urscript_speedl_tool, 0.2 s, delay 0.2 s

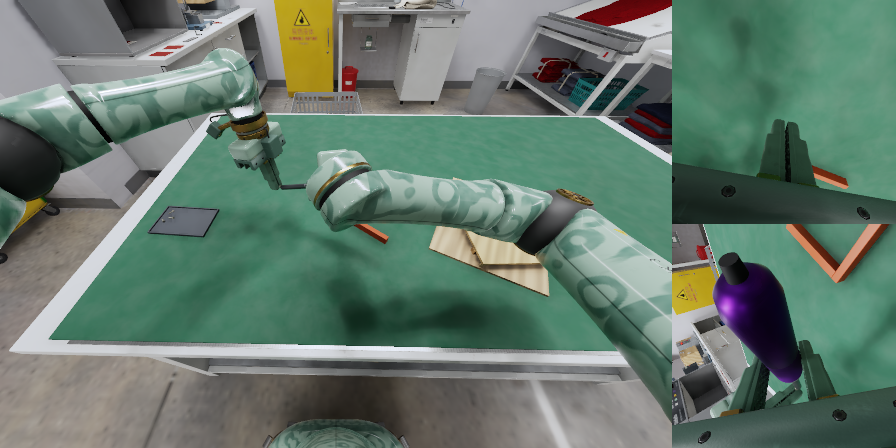R -13 297 357, -12 60 79, 9 80 -59, 31. L -143 339 413, 15 99 -6, 41 -1 91, 2. Base. Head 0 50. Camera 456, 0 76 65, 100 0 0

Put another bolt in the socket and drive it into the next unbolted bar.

speedl(in_tool([0.003, -0.003, 0.010, 0.00, 0.00, 0.00]), a=5) # right
rq_move(254) # right
speedl(in_tool([0.000, 0.000, 0.000, 0.00, 0.00, 0.00]), a=5) # left
rq_move(255) # left
set_base([0.000, 0.000, 0.00])
set_head([0.00, 0.00])
